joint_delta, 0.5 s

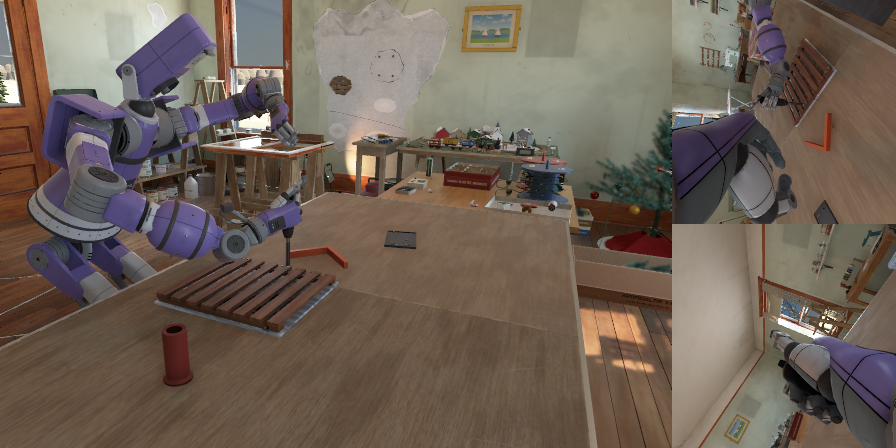R joints 102 56 -98 85 52 50 123, 591 -138 970, -7 94 33, 99 3 11, 0, tips 67 95 79, 21 34 77, 5 29 63, -11 28 59. L joints 143 66 -88 120 97 -55 -46, 522 159 1042, 64 7 -76, -1 100 9, 2, tips 18 -35 107, 18 -60 108, 6 -44 74, -10 -40 66. Torso joints 323. Base. Camera 903 -1244 1237, -17 94 -29, 98 18 2

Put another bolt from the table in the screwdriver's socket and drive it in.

R558527489550515458512500t497501500i500500496m500502498r500501499 L501500501500501499500501t500500500i500500500m500500500r500500500 T499 B500500500
